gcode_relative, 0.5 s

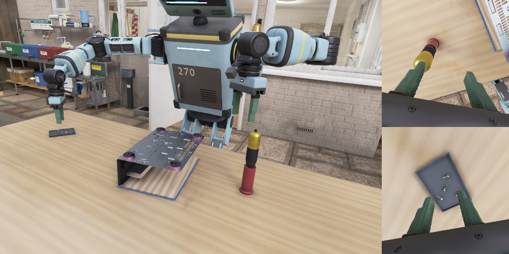R 487 -533 72, 0 0 -100, 75 66 0, 40. L 474 349 264, 0 0 -100, -56 -83 0, 66. Base. Camera 1206 522 480, -84 -41 -35, -45 89 5

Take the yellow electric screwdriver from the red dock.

T2 G91 G1 X8.1 Y43.1 Z-13.5
